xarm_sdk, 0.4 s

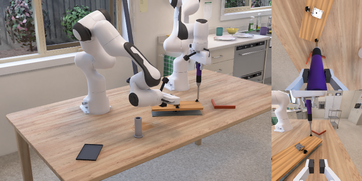R 513 -142 172, -8 98 -19, 100 9 0, 10. L 439 152 276, -1 -1 -100, -96 26 0, 30. Camera 1762 -1279 768, -77 55 -31, 59 81 -2
right.set_servo_cartesian([512.9, -142.2, 172.3, -179.8, -79.3, 94.7])
right.set_gripper_position(109)
left.set_servo_cartesian([439.2, 152.2, 275.6, 179.7, -0.9, -105.3])
left.set_gripper_position(323)

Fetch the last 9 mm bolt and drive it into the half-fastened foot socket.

right.set_servo_cartesian([512.8, -142.1, 172.5, -179.8, -79.3, 94.7])
left.set_servo_cartesian([439.8, 152.7, 269.6, 179.7, -0.9, -105.2])
left.set_gripper_position(1)
